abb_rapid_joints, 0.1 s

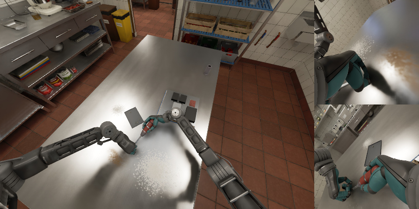R joints 27 10 -35 73 84 -74 16, 448 71 814, -73 61 -30, 68 63 -37, 27, tips 14 24 124, 23 65 125, 7 66 125, -10 43 55. L joints 47 58 -80 110 99 -62 -95, 340 163 759, 9 -10 -99, 66 75 -2, 0, tips 17 -40 106, 19 -53 108, 7 -44 69, -10 -41 61. Torso joints 328. Base. Head 0 58. Camera 228 0 1477, 52 0 -85, 0 -100 0
T_ROB_R: MoveAbsJ [26.6,9.6,-35.1,72.7,83.8,-73.9,16.2], vmax, fine, tool0;
T_ROB_R: g_MoveTo 27.0;
T_ROB_R: Set_thumb [14.1,23.7,124.1];
T_ROB_R: Set_index [23.1,65.2,125.1];
T_ROB_R: Set_middle [6.6,66.3,125.3];
T_ROB_R: Set_ring [-10.1,42.9,55.3];
T_ROB_L: MoveAbsJ [46.8,57.9,-79.8,110.0,99.2,-62.3,-95.1], vmax, fine, tool0;
T_ROB_L: g_MoveTo 0.0;
T_ROB_L: Set_thumb [17.4,-39.8,106.3];
T_ROB_L: Set_index [19.0,-52.7,107.7];
T_ROB_L: Set_middle [6.7,-44.2,68.5];
T_ROB_L: Set_ring [-9.8,-41.3,60.9];
Set_torso [327.8];
Set_base [0.0,0.0,0.0];
Set_head [0.1,58.4];

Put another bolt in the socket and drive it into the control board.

T_ROB_R: MoveAbsJ [26.7,9.7,-35.1,72.8,83.8,-73.9,16.3], vmax, fine, tool0;
T_ROB_R: g_MoveTo 11.6;
T_ROB_R: Set_thumb [19.1,54.7,113.1];
T_ROB_R: Set_index [21.1,50.4,120.2];
T_ROB_R: Set_middle [5.7,51.1,118.6];
T_ROB_R: Set_ring [-10.1,42.6,55.6];
T_ROB_L: Set_thumb [17.1,-40.9,106.1];
T_ROB_L: Set_index [19.1,-50.5,106.0];
T_ROB_L: Set_middle [6.6,-44.2,68.7];
T_ROB_L: Set_ring [-9.8,-41.3,61.0];
